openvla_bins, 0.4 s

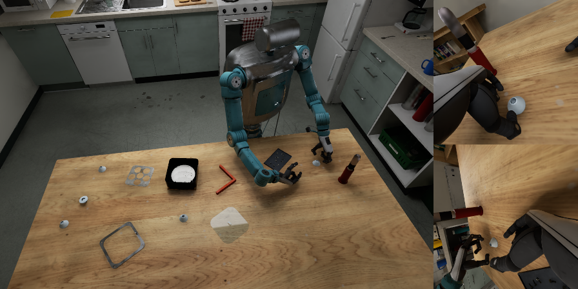R 420 128 1297, 74 -59 32, 46 79 41, 32, tips 15 14 125, 15 80 126, 6 44 74. L 567 81 1395, -21 75 62, -53 -62 58, 31, tips 15 -15 108, 16 -79 108, 6 -44 74. Base. Camera 1902, -3 -67 -75

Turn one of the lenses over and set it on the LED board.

140 120 138 160 139 148 101 128 126 128 128 129 128 128 128 128 128 128 128 128 128 128 85 128 128 128 128 128 128 128 128 128 128 128 128
